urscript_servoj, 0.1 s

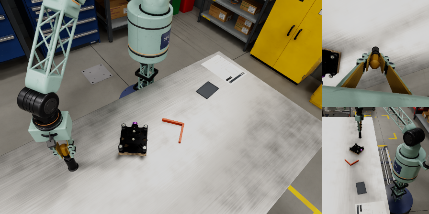R joints 81 65 73 0 42 -30, 179 -941 148, 0 0 -100, -78 -63 0, 32. Torso joints 303. Base. Camera 683 -1148 1011, -26 59 -76, 86 51 9
servoj([1.4140, 1.1326, 1.2765, 0.0072, 0.7295, -0.5190])
rq_move(208)
set_torso([0.303])
set_base([0.000, 0.000, 0.0000])

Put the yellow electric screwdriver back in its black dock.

servoj([1.4142, 1.1360, 1.2773, 0.0061, 0.7236, -0.5180])
rq_move(255)
